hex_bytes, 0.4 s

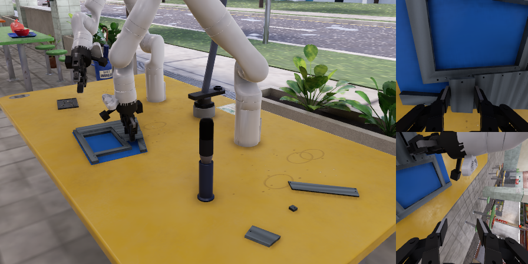R -427 312 1187, 10 57 -81, 8 -82 -57, 54. L -255 495 1160, -3 98 21, -49 -19 85, 43. Camera 536, 0 39 92, 100 0 0

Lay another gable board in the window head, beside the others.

8008008008008008005DA8097F981E7D480480C8F3
